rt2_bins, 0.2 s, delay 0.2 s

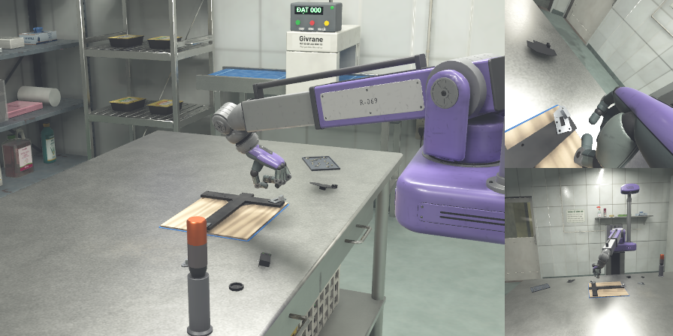R 575 -326 62, -1 0 -100, -93 -36 1, 3, tips 17 32 104, 18 64 105, 7 36 86, -9 31 78, -18 32 70. Base. Camera -71 1342 652, 37 -88 -28, -92 -39 -1

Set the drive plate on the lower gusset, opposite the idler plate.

0 130 137 128 128 128 157 245 128 128 128 128 128 128 128 128 128 128 128 128 128 128 128 128 128 128
